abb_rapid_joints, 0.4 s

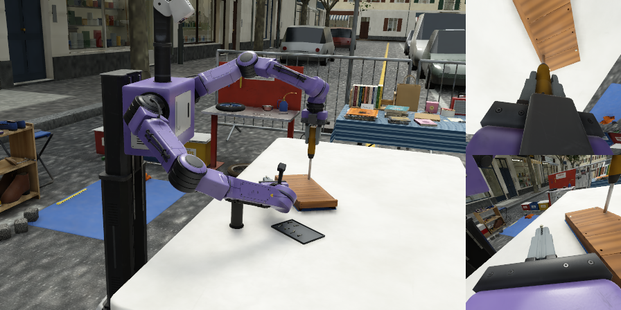R joints 57 42 99 78 136 85 -132, 461 -48 847, -34 94 -7, 94 34 -1, 2. L joints 121 20 47 68 -23 -90 -43, 612 171 959, 0 0 -100, -98 19 0, 29. Torso joints 690. Base. Camera 610 -1597 1392, -17 95 -28, 98 19 3
T_ROB_R: MoveAbsJ [56.6,41.6,98.8,78.1,135.7,85.0,-132.5], vmax, fine, tool0;
T_ROB_R: g_MoveTo 1.9;
T_ROB_L: MoveAbsJ [121.2,20.0,46.5,68.3,-23.2,-90.2,-42.6], vmax, fine, tool0;
T_ROB_L: g_MoveTo 29.4;
Set_torso [690.1];
Set_base [0.0,0.0,0.0];

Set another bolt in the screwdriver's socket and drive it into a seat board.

T_ROB_R: MoveAbsJ [56.6,41.6,98.8,78.0,135.7,85.0,-132.5], vmax, fine, tool0;
T_ROB_R: g_MoveTo 0.0;
T_ROB_L: MoveAbsJ [126.9,18.1,47.2,70.7,-18.1,-94.5,-37.8], vmax, fine, tool0;
T_ROB_L: g_MoveTo 0.0;
